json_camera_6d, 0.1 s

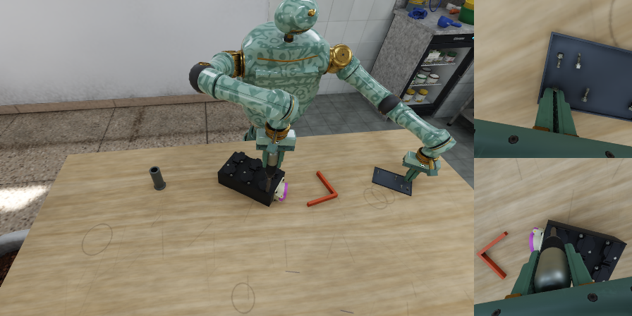R 112 16 774, -1 73 69, -100 -4 3, 34. L 715 86 1009, -1 69 72, -88 -35 33, 3. Base. Camera 797, 1 -69 -72
{"right": {"position": [0.112, 0.016, 0.774], "rotation": [-0.043, 0.687, -0.725, -0.999, -0.035, 0.025], "gripper": 0.034}, "left": {"position": [0.715, 0.086, 1.009], "rotation": [-0.480, 0.630, -0.610, -0.877, -0.349, 0.329], "gripper": 0.003}, "base": [0.000, 0.000, 0.000]}

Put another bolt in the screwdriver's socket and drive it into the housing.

{"right": {"position": [0.111, 0.020, 0.776], "rotation": [-0.042, 0.692, -0.721, -0.999, -0.033, 0.026], "gripper": 0.024}, "left": {"position": [0.716, 0.088, 1.010], "rotation": [-0.478, 0.631, -0.611, -0.878, -0.349, 0.327], "gripper": 0.004}, "base": [0.000, 0.000, 0.000]}
